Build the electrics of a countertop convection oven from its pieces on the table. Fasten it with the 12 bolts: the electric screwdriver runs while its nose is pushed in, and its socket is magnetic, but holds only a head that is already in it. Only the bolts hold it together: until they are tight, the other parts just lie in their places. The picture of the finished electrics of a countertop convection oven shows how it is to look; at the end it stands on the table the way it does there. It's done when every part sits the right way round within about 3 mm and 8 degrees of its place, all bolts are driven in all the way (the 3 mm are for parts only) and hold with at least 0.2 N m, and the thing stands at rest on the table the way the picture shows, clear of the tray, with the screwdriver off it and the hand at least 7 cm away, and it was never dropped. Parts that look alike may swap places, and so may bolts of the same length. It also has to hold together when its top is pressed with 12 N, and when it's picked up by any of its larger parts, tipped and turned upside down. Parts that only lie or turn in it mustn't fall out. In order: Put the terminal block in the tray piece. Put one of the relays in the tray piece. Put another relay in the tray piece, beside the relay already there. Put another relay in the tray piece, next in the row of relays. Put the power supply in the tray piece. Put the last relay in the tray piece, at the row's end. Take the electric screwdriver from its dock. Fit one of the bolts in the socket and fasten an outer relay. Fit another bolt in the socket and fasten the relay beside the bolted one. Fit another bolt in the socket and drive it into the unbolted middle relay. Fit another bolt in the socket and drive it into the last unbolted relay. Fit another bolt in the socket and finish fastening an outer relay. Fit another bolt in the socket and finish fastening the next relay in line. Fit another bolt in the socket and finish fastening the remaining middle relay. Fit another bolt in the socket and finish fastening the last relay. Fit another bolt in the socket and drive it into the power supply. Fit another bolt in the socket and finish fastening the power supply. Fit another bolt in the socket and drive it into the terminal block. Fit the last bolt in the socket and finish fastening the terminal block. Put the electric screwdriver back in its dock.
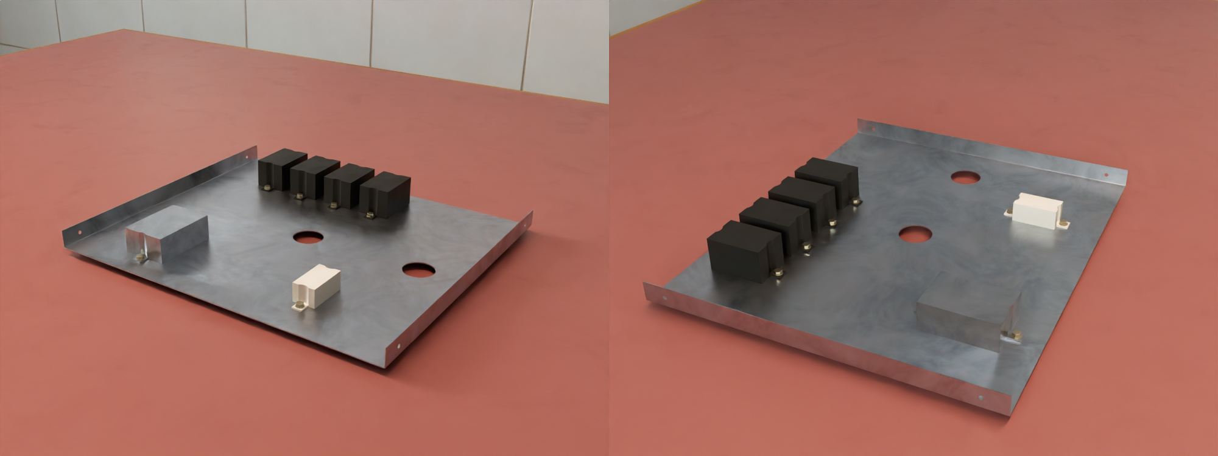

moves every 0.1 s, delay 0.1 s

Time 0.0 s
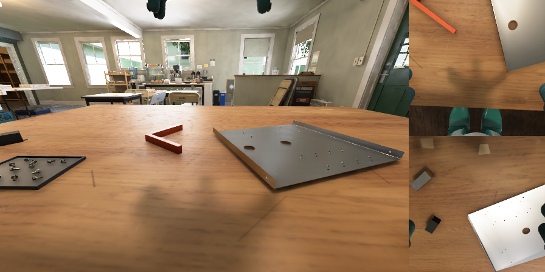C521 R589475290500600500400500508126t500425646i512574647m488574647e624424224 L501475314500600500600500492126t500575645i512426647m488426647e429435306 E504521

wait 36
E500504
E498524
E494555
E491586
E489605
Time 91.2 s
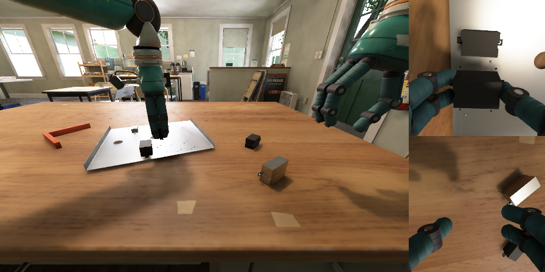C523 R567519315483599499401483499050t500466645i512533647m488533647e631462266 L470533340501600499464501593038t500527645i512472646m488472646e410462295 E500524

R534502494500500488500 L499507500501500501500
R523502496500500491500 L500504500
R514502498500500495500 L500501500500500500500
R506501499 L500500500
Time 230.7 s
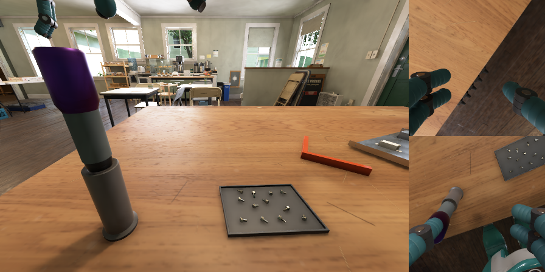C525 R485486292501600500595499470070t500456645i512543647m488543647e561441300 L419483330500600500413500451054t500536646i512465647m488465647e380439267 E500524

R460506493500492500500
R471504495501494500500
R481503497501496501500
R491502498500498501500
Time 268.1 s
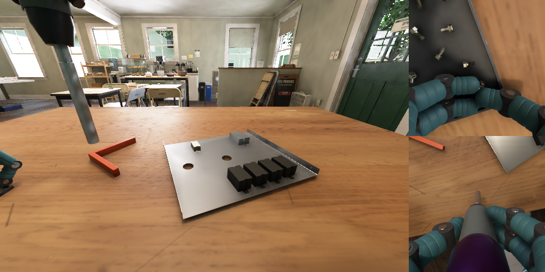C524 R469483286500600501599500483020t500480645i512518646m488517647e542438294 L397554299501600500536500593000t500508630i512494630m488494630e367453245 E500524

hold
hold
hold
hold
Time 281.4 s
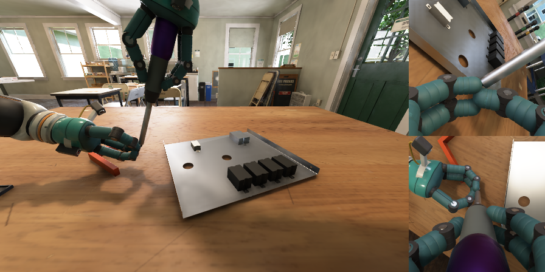C524 R478502319465594497586533538020t500480645i512518646m488517647e569464300 L466538317593534510533426441000t500505629i512496631m488497630e374481258 E500524

R499499500483546498500 Lm500502499
R499500500484545498500 L500500500t500497498i500504498m500503499
R500500500489531499500
R500500500499502500500 Lt500498499i500503499m500502499
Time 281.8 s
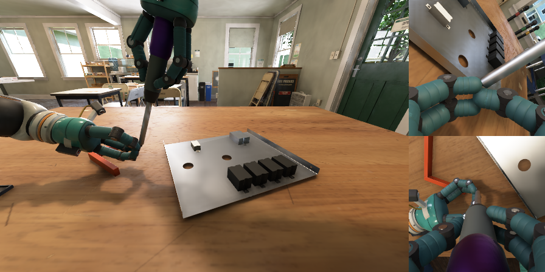C524 R478502319466594498589531465020t500480645i512518646m488517647e568462300 L466538317593534510533426441000t500505629i512496631m488497630e374481258 E500524

R500500500505486501500
R500500500504489501500
hold
hold
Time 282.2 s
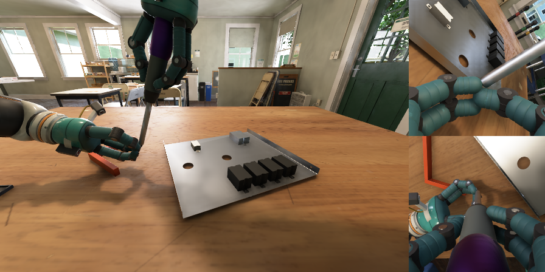C524 R478502319466594498590532470020t500481645i512518646m488517647e569462300 L466538317593534510533426441000t500505629i512496631m488497630e374481258 E500524

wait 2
Li500503498
hold
L500500500i500502499
L500502500t500499499m500501499
L499504500
L498507500i500501499
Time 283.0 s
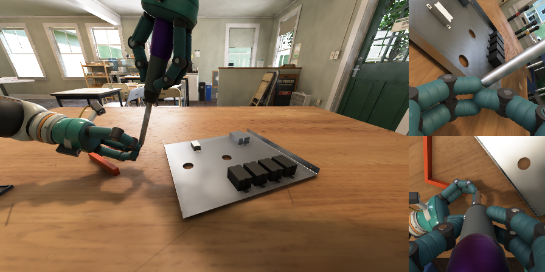C524 R478502319466594498590532470020t500481645i512518646m488517647e569463300 L466539317594534510533426441000t500505629i512496631m488497630e374481258 E500524

R500498500 L498509499t500499500m500501500
L498509498t500500501i500499500m500499500
R500498500 L498506499i500499500
hold
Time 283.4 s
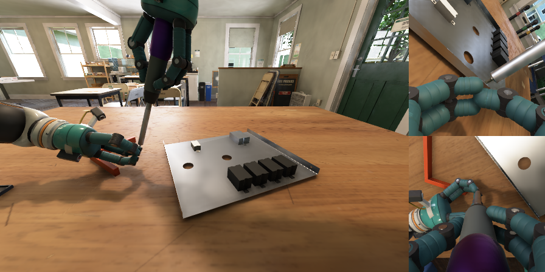C524 R478502319466594498590532470020t500480645i512518646m488517647e569463300 L466542317593534510533426441000t500506629i512497630m488496631e374483258 E500524

Lt500500499
hold
hold
Lm500501500
hold
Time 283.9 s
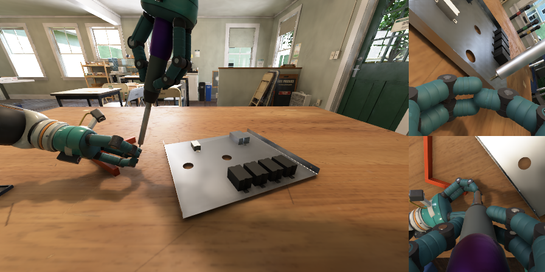C524 R478502319466594498590532470020t500480645i512518646m488517647e569462300 L465542317593534510533426441000t500506629i512496630m488496630e374484258 E500524

hold
hold
hold
hold
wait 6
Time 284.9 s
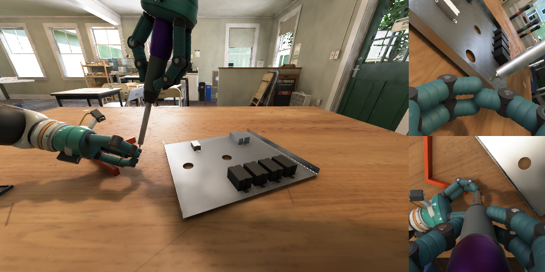C524 R478502319466594498590532470020t500480645i512518646m488517647e569462300 L465542317593534510533426441000t500506629i512496630m488496631e374484258 E500524

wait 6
Lt500498499i500501500m500502499
Lt500497498i500503499m500503498
hold
Lt500498499i500502499m500502499
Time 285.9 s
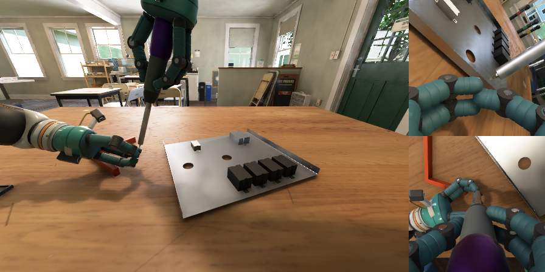C524 R478502319466594498590532470020t500480645i512518646m488517647e569462300 L465542317593534510533426441000t500505628i512498630m488497630e374484258 E500524

hold
hold
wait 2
R501498499501498500500 Li500501500
R501497499502495500500 L500499500
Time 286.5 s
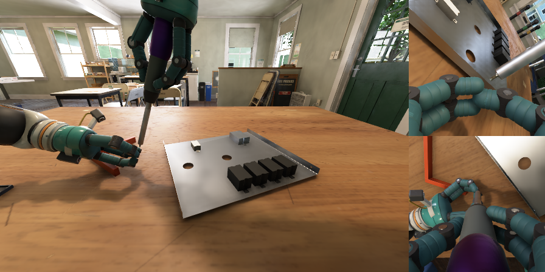C524 R478502319466594498590532470020t500480645i512518646m488517647e569462300 L465542317593534510533426441000t500505629i512498630m488497630e374484258 E500524

R502494498504489500500 L501498499i500500499
R503491497506483500500 L502496499i500500499
R504490497508479501500 L502494500
R505490497508477501500 L502494500i500501500
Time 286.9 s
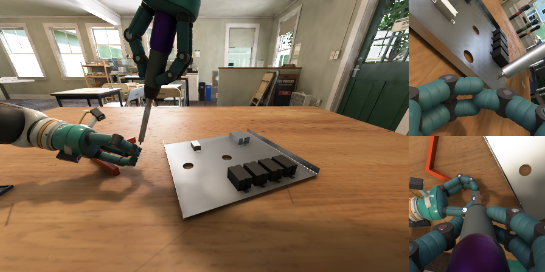C524 R479502319466594499594534490020t500480645i512518646m488517647e569464300 L465543318594534509533426441000t500505629i512497629m488497630e373485261 E500524

R504492497507480500500e504494499 L502494500
R502493498505486500500 L502494500500501500500
R501495499503492500500 L501495500
L501497500
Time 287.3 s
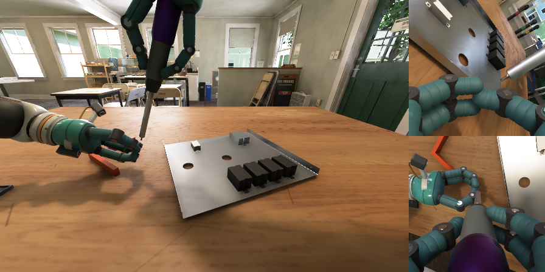C524 R480497317465594498592534519020t500480645i512518646m488517647e571460300 L467539316594534510533426441000t500505629i512498630m488497630e374482258 E500524

R501499500 L501498500
hold
hold
hold
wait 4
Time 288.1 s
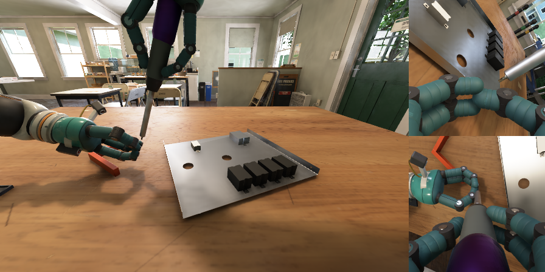C524 R480499318466594498592534518020t500480645i512518646m488517647e570462299 L466540318594534508532426441000t500505629i512498630m488497630e373483261 E500524

hold
hold
hold
hold
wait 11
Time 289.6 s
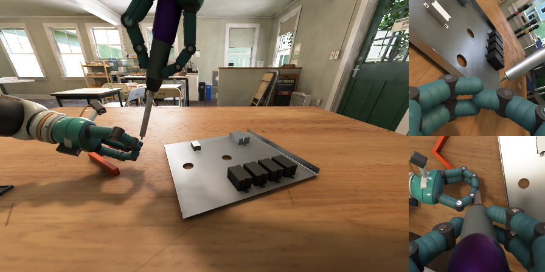C524 R481497317466594498592534520020t500480645i512518646m488517647e571460300 L467538316594534509533426441000t500505629i512498630m488497630e374481258 E500524

hold
hold
hold
hold
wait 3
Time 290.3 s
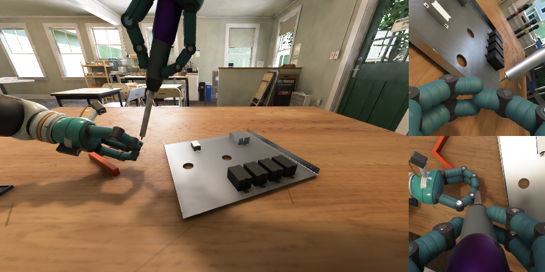C524 R481497317466594498592534520020t500480645i512518646m488517647e571460300 L467538316594534509533426441000t500505629i512498630m488497630e374481258 E500524

hold
hold
hold
hold
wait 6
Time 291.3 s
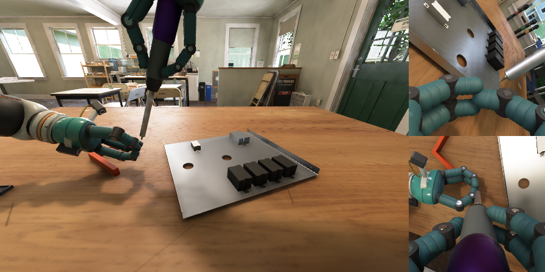C524 R481497317466594498592534520020t500480645i512518646m488517647e571460300 L467538316594534509533426441000t500505629i512498630m488497630e374481258 E500524

hold
hold
hold
hold
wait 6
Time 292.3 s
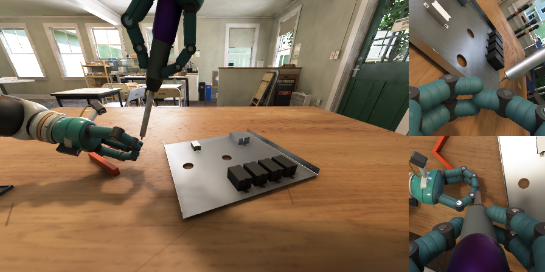C524 R481497317466594498592534520020t500480645i512518646m488517647e571460300 L467538316594534509533426441000t500505629i512498630m488497630e374481258 E500524

hold
hold
hold
hold
hold
hold
Ri500476488
hold
hold
hold
hold
hold
hold
Ri500476489
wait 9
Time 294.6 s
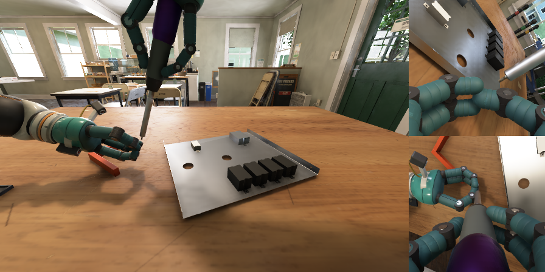C524 R481497317466594498592534520020t500480645i512517646m488517647e571460300 L467538316594534509533426441000t500505629i512498630m488497630e374481258 E500524

hold
hold
hold
hold
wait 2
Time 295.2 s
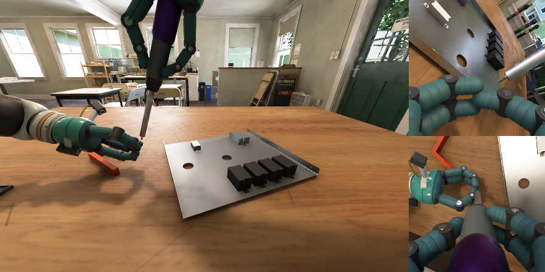C524 R481497317466594498592534520020t500480645i512517646m488517647e571460300 L467538316594534509533426441000t500505629i512498630m488497630e374481258 E500524

hold
hold
hold
hold
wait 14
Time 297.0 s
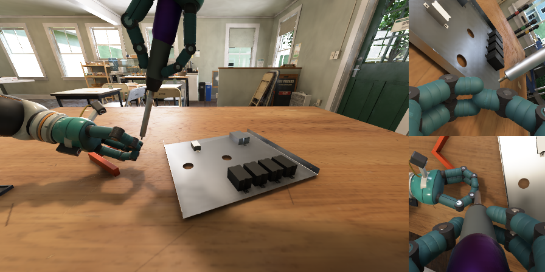C524 R481497317466594498592534520020t500480645i512517646m488517647e571460300 L467538316594534509533426441000t500505629i512498630m488497630e374481258 E500524

hold
hold
hold
hold
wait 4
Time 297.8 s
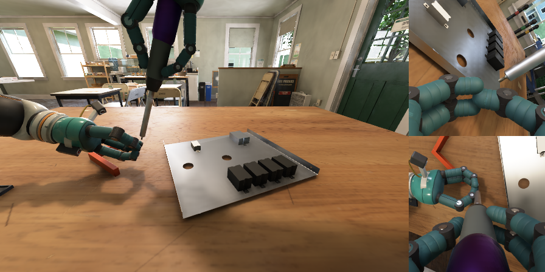C524 R481497317466594498592534520020t500480645i512517646m488517647e571460300 L467538316594534509533426441000t500505629i512498630m488497630e374481258 E500524

hold
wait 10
R503499500499501500500 L497500499501500501500t500499499i500500499m500501499
R509500499498505499500 L489500497502502505500t500502500i500497500m500498500
R518502498497510497500 L478501494504504511500t500505501i500494501m500495500
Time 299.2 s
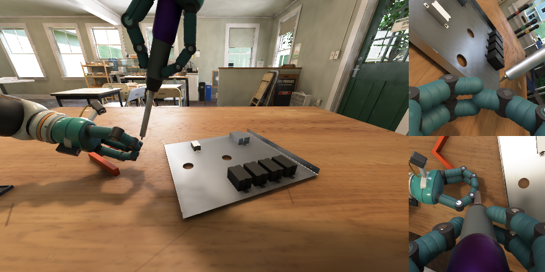C524 R481499318465594498592534518020t500480645i512517646m488517647e571462299 L466540318593535508532427440000t500505629i512498630m488497630e372483261 E500524

R529503496496516495500 L466501490506506517500t500506501i500493501m500494500
R538504496494522494500 L458501488507507520500
R544505496493526493500 L455500488507508522500
R548505496493528492500 L455501489507508523500
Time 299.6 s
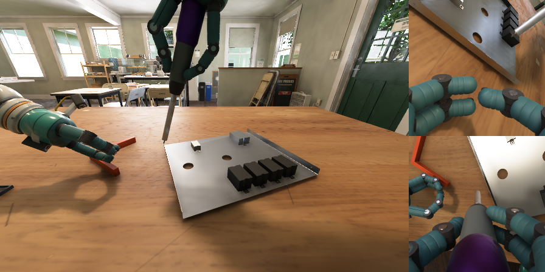C524 R492501317471596499596529494020t500480645i512517646m488517647e580461297 L452541314584554505542441432002t500510629i512491630m488491630e369472256 E500524

R550503495494529492500 L457502488506509522500
R551503494494530492500 L457503486505510521500
R551504495495531492500 L455504487504510521500
R550505496496530491500 L455505488503511521500e498484490
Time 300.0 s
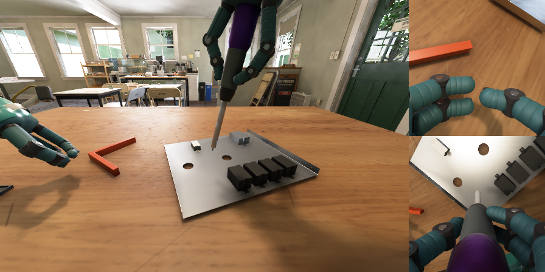C524 R514503315482598501586516451020t500480645i512517646m488517647e595459292 L432543308562578502549463421004t500511630i512490631m488490630e366460249 E500524

R550505495497530491500 L455505488503512521500
R547505494498529493500 L454504488502512521500
R543511494498527493500 L454507486501512522500
R533509497499521494500 L455504489501512522500
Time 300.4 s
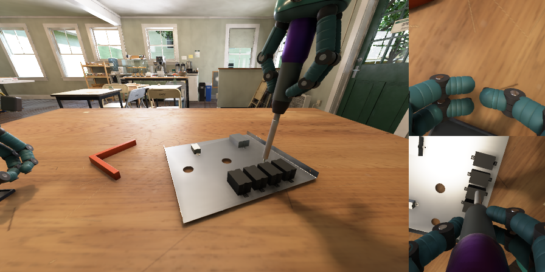C525 R536512314494600501558504418020t500480645i512517646m488517647e608462285 L411552301535593498544481412004t500511630i512490631m488490630e366461242 E500524

R523512498499515496500 L456506488499513521500
R513513499500508498500 L457507488498512520500
R506515499500503499500 L457506488498512520500
R502513499 L462505489498511518500
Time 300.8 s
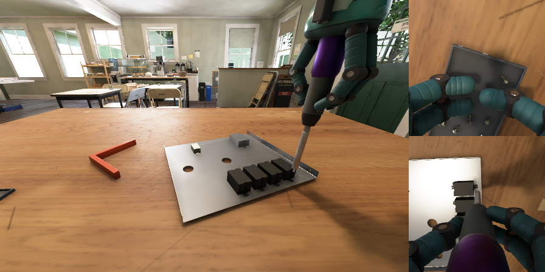C525 R547517313501600501537501407020t500480645i512517646m488517647e614462280 L391554296504600494531493405004t500511630i512490631m488490630e365458239 E500524

R501509500 L474506491499508513500
R500505501 L486508494499505508500
L494510498
L499510500
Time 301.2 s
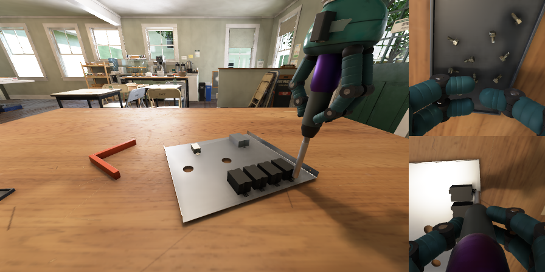C525 R547522313501600501536500407020t500480645i512517646m488517647e614465280 L379557292484598492520496402004t500511630i512490631m488490630e365459238 E500524

L501507500
L503504500
L504503500
L505503501
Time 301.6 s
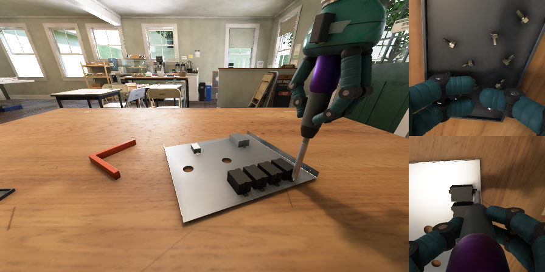C525 R547522313501600501536501407020t500480645i512517646m488517647e614465280 L379560292483598492520496402004t500511630i512490631m488490630e365460239 E500524

L505502501
L505502501
L504501501
L504501501
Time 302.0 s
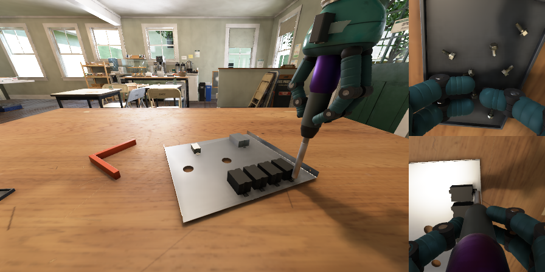C525 R547522313501600501536501407020t500480645i512517646m488517647e614465280 L381561292483598492520496402004t500511630i512490631m488490630e365461240 E500524

L505501501
L505500502
L505499502
L504498502
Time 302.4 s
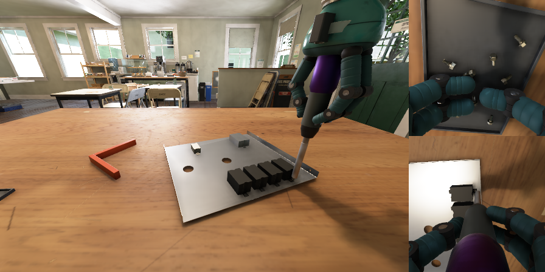C525 R547522313501600501536501407020t500480645i512517646m488517647e614465280 L383561293483598492520496402004t500511630i512490630m488490630e365462241 E500524

L502496501
L501492500501500499500i500499500m500499500
L500487500501500497500
L500483502502500494500t500502500i500498500m500498500
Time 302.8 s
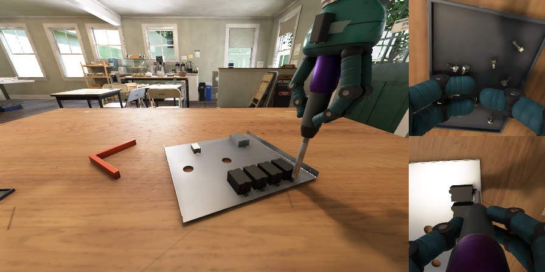C525 R547522313501600501536501407020t500480645i512517646m488517647e614465280 L384559293483598493520496402004t500511629i512490630m488490630e365461241 E500524

L500479503503500491500
L500479503504500489500t500503500i500498500m500498500
L499484502504500491500
L499490502502500494500t500501500
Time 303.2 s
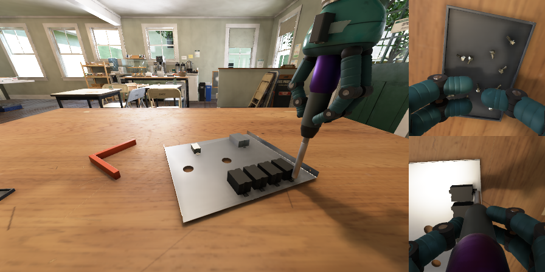C525 R547522313501600501536501407020t500480645i512517646m488517647e614465280 L384551294495600497519498402008t500513630i512488630m488488630e365456235 E500524

L500495501
hold
L500500500
hold
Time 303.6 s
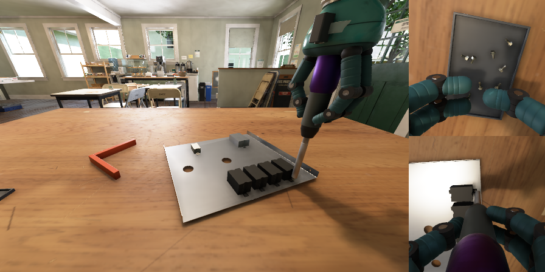C525 R547522313501600501536501407020t500480645i512517646m488517647e614465280 L384548295501600499519499402010t500514630i512487631m488487630e364454232 E500524

hold
hold
hold
hold
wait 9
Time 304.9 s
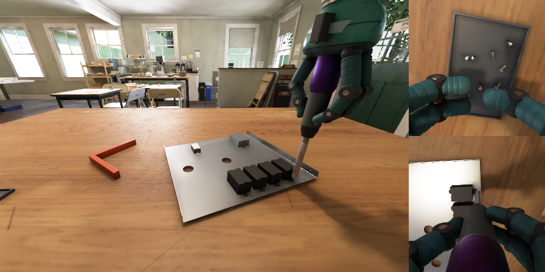C525 R547522313501600501536501407020t500480645i512517646m488517647e614465280 L384548295501600499519499402010t500514630i512487631m488487630e364454232 E500524

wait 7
Ri500477489
hold
hold
hold
hold
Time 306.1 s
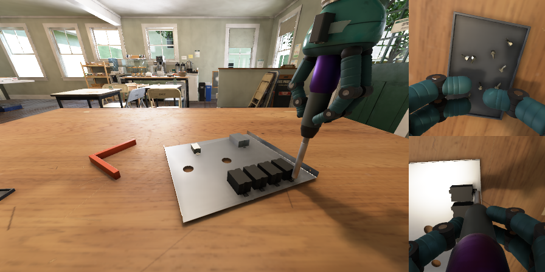C525 R547522313501600501536501407020t500480645i512517646m488517647e614465280 L384548295501600499519499402010t500514630i512487631m488487630e364454232 E500524

hold
hold
hold
hold
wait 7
